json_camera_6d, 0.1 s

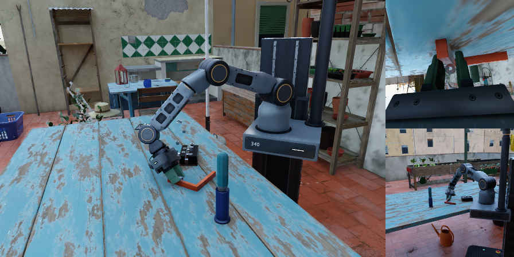R -56 179 994, 56 83 -8, 55 -29 78, 21. Base. Camera 1277, -3 -95 -32
{"arm": {"position": [-0.056, 0.179, 0.994], "rotation": [-0.623, 0.482, 0.616, 0.550, -0.290, 0.783], "gripper": 0.021}, "base": [0.000, 0.000, 0.000]}

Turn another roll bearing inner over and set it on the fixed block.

{"arm": {"position": [-0.056, 0.180, 0.994], "rotation": [-0.619, 0.487, 0.616, 0.549, -0.292, 0.783], "gripper": 0.021}, "base": [0.000, 0.000, 0.000]}
